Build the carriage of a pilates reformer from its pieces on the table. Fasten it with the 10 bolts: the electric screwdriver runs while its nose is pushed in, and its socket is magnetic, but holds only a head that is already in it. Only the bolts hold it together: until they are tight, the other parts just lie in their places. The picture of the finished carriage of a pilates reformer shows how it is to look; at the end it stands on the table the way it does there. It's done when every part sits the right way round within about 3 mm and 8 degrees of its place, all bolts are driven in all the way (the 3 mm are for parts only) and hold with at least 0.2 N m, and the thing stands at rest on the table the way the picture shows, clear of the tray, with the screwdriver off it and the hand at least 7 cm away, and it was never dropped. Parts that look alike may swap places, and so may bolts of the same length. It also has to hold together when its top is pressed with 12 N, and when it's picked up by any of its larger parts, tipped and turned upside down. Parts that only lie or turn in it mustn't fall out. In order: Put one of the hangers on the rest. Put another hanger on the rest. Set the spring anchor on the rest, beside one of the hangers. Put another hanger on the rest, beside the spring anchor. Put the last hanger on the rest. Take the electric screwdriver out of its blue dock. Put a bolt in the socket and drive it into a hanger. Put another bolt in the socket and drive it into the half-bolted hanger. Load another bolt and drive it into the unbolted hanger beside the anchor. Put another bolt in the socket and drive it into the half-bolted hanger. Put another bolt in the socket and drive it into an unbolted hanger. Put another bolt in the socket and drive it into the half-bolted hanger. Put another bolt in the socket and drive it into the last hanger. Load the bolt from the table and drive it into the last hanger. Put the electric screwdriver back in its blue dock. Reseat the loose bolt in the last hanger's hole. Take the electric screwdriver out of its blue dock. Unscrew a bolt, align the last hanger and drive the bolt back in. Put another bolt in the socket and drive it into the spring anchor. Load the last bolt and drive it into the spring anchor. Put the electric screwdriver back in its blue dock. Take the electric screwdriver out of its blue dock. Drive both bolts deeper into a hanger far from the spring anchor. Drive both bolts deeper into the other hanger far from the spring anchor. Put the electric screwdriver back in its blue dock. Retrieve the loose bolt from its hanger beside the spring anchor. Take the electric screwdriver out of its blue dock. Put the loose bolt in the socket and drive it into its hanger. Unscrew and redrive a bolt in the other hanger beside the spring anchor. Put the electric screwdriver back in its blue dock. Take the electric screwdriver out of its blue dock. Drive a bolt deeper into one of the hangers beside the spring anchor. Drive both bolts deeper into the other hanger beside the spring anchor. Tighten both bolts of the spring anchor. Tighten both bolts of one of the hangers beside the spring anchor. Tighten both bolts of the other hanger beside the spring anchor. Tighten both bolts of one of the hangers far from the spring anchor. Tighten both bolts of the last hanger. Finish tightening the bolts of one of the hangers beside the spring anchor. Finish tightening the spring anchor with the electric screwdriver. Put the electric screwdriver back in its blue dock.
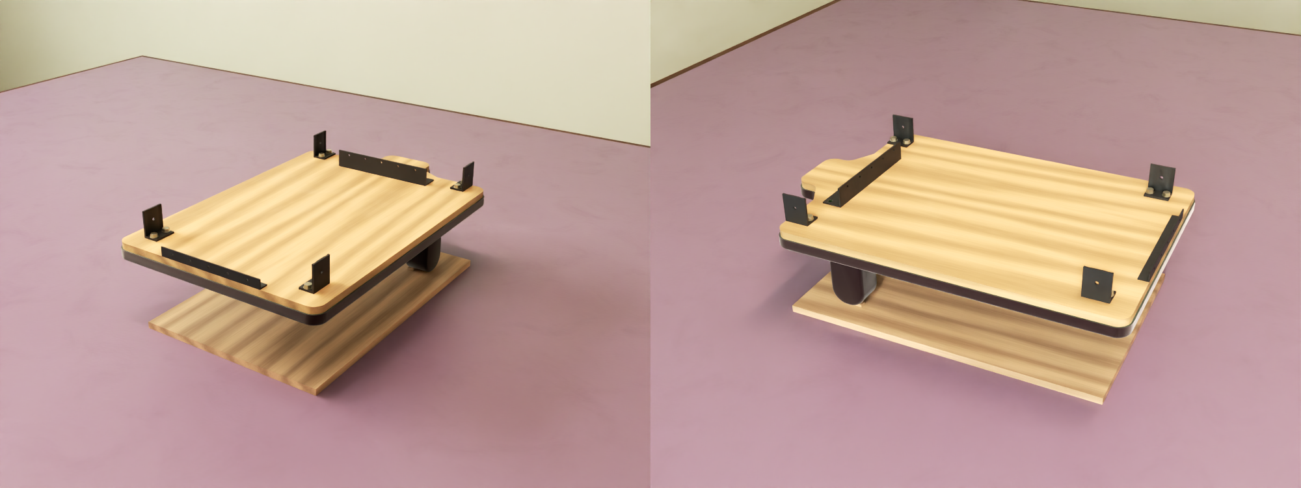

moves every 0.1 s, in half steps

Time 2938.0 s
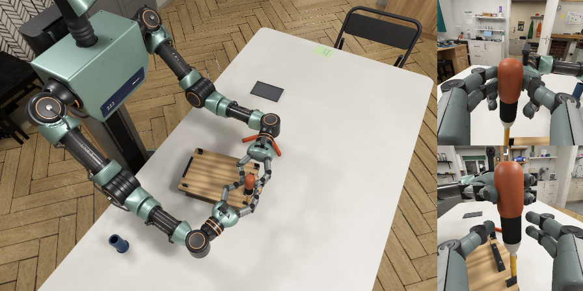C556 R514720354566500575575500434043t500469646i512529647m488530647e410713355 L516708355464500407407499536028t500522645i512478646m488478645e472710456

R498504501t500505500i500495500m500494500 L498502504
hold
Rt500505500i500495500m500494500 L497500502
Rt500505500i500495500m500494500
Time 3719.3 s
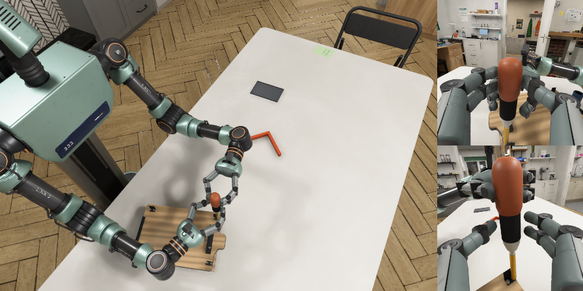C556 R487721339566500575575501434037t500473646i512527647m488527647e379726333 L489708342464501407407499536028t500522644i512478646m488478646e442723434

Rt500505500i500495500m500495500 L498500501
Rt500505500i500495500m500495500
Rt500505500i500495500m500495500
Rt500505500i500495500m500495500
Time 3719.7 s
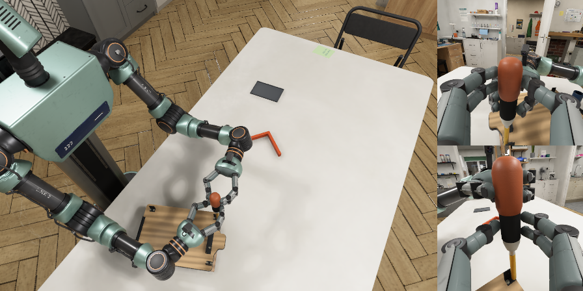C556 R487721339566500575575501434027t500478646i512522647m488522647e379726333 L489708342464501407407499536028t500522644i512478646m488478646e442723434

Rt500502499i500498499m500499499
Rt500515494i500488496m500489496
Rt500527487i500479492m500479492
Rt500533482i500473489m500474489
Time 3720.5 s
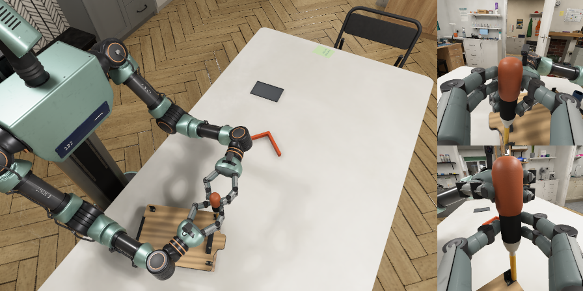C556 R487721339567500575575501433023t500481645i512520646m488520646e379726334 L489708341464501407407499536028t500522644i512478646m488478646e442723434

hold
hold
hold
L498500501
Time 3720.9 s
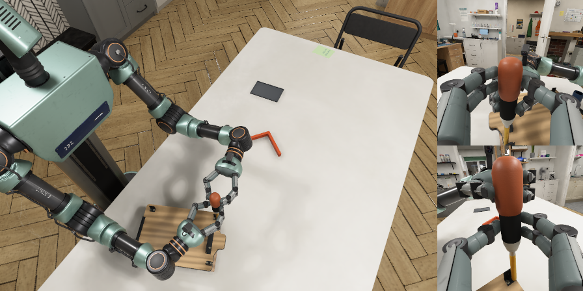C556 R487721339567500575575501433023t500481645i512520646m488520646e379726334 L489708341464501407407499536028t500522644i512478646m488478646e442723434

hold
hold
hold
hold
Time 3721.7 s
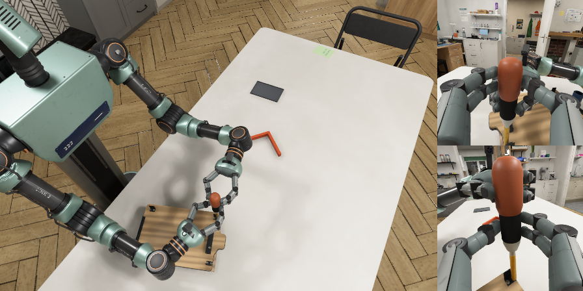C556 R487721339567500575575501433023t500481645i512520646m488520646e379726333 L489708341464501407407499536028t500522644i512478646m488478646e442723434

hold
hold
hold
hold
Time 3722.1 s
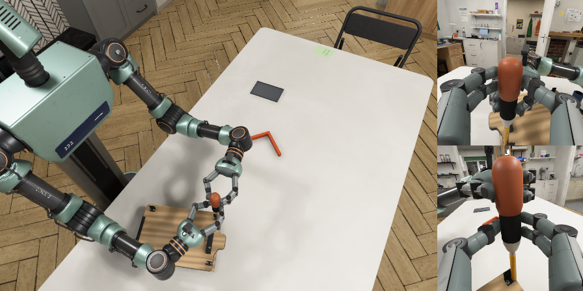C556 R487721339567500575575501433023t500481645i512520646m488520646e379726333 L489708341464501407407499536028t500522644i512478646m488478646e442723434

hold
hold
Ri500473488
hold
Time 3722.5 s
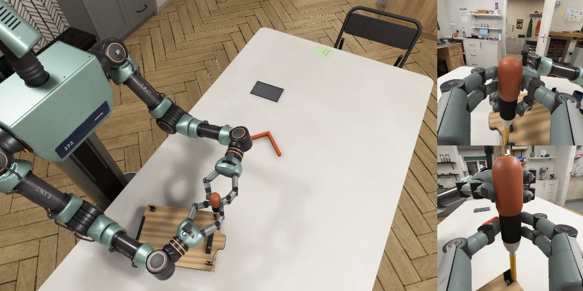C556 R487721339567500575575501433023t500481645i512520646m488520646e379726333 L489708341464501407407499536028t500522644i512478646m488478646e442723434

hold
hold
hold
hold
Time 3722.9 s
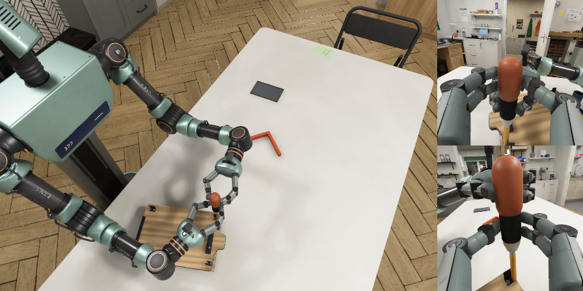C556 R487721339567500575575501433023t500481645i512520646m488520646e379726333 L489708341464501407407499536028t500522644i512478646m488478646e442723434

hold
hold
hold
hold
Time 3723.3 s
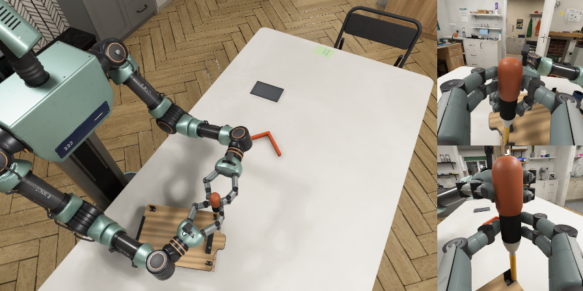C556 R487721339567500575575501433023t500481645i512520646m488520646e379726333 L489708341464501407407499536028t500522644i512478646m488478646e442723434

hold
hold
hold
hold
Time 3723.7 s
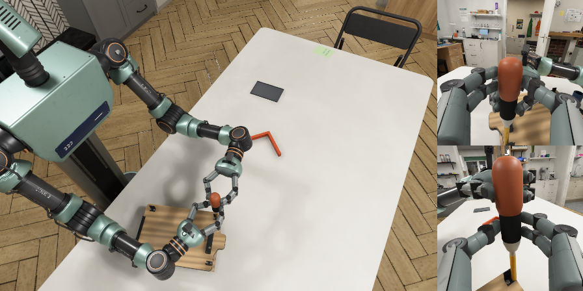C556 R487721339567500575575501433023t500481645i512520646m488520646e379726333 L489708341464501407407499536028t500522644i512478646m488478646e442723434

hold
hold
hold
hold
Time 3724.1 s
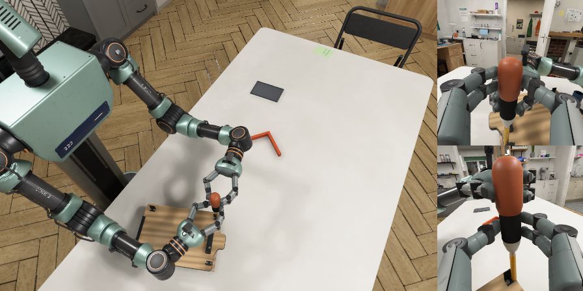C556 R487721339567500575575501433023t500481645i512520646m488520646e379726333 L489708341464501407407499536028t500522644i512478646m488478646e442723434

hold
Rt500531484
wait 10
R497500500 L498502501
R497506500 L498506501
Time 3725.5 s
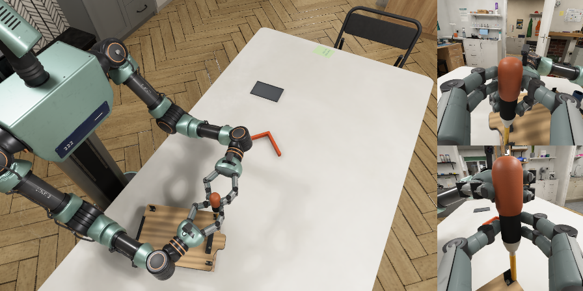C556 R487721339567500575575501434023t500481645i512520646m488520646e379726333 L489709341464501407407499536028t500522644i512478646m488478646e442723434

R496510501 L498512501m500525490
R496512501 L498512501
R497512500 L498512501502500499500
Lt500469485
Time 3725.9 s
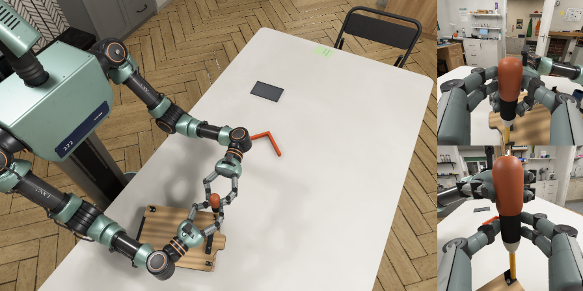C556 R487723339566500575575501434023t500481645i512520646m488520646e379726334 L489710342464501407407500536028t500522645i512478646m488478646e442723434

hold
R497504500
hold
hold
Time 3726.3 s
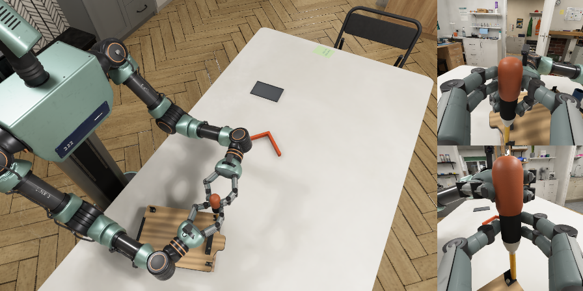C556 R487723339567500575575501433023t500481645i512520646m488520646e378726334 L489711341464502407407500536028t500522644i512478646m488478646e441723434

R497498500 L500498503
R498494501 L501494502
R500490500 L500492500
R497490500 L498490501
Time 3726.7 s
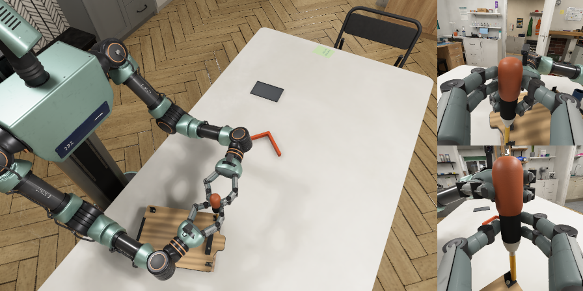C556 R487723339567500575575501433023t500481645i512520646m488520646e379726334 L489710341464502407407499536028t500522644i512478646m488478646e442723434

R497488500
L497492502
hold
hold
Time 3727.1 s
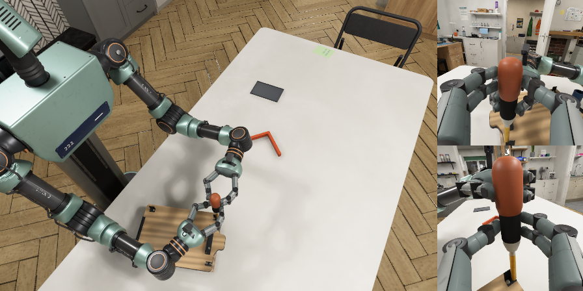C556 R487722339566500575575501434023t500481645i512520646m488520646e378726334 L489709341464502407407499536028t500522644i512478646m488478646e442723434

hold
hold
hold
hold
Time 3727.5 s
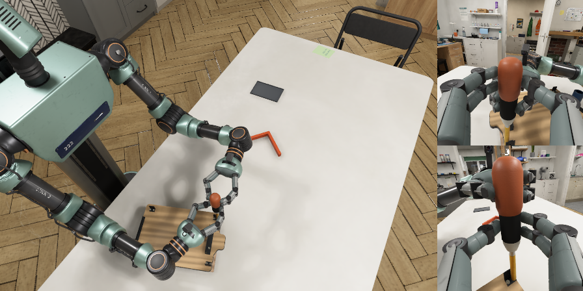C556 R487722339566500575575501434023t500481645i512520646m488520646e379726334 L489709341464502407407500536028t500522644i512478646m488478646e442723434

R497496500499496498500t500520492i500483494m500484494 L497498502500498500500
R497496500500490500500t500503499i500497499m500497499 L496498501500492500500
R497496500500488500500t500499500i500501500m500501500 L496496501500488500500
R497494500t500498500i500502500m500502500
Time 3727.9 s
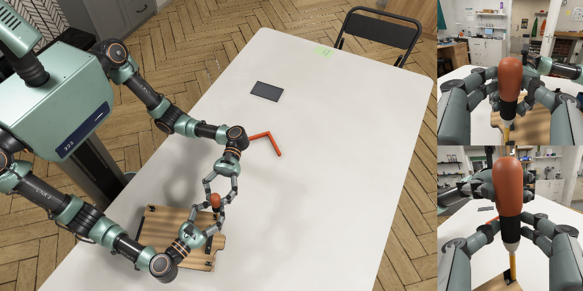C556 R487722339562500578578501438027t500478645i512522647m488522646e381724332 L489709341469502405405499531028t500522644i512478646m488478646e439725435

Rt500497500i500503500m500503500
Rt500494500i500506500m500506500 L497494502
R498496501t500492500i500507500m500508500
R498496501m500505500 L498494501
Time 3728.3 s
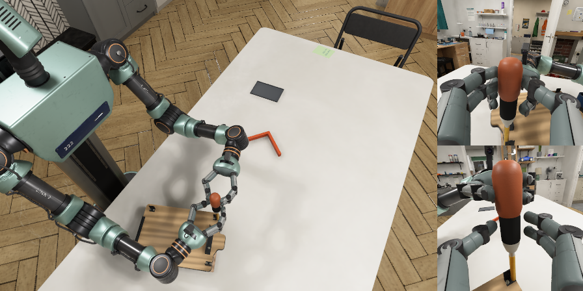C556 R487721339562500579579501438039t500472645i512528647m488528646e381723331 L489709342470502405405499530028t500522644i512478646m488478646e439725436

R497494502m500503500 L497492500
L497490500
R497494502t500499500
R498494501 L497492500
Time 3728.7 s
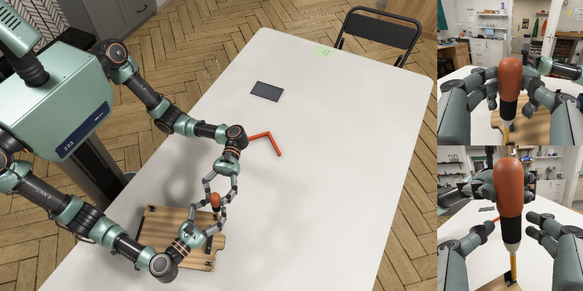C556 R487720339562500579579501438044t500469645i512530647m488530646e381724331 L489708341469502405405499531028t500522644i512478646m488478646e439725435

R498492501 L498492501
R497492502500504500500 L498490501500504500500
R496492501500506500500 L498490501499508498500
R496492501500508500500 L500490500499508498500
